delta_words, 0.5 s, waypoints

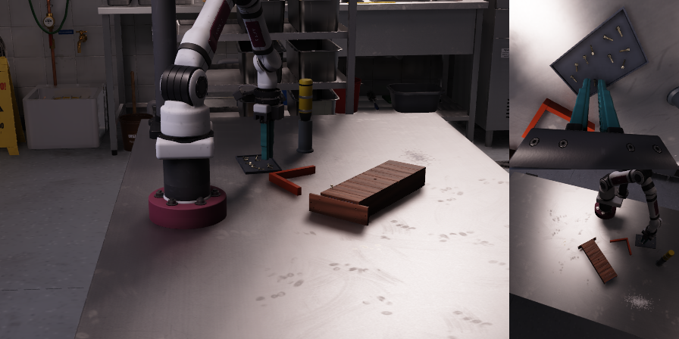R 29 586 1980, 0 100 -1, 48 1 88, 12. Camera 621, 0 30 95, 100 1 0

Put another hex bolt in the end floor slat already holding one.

R left 1 down 13 away 2 tipaway 1
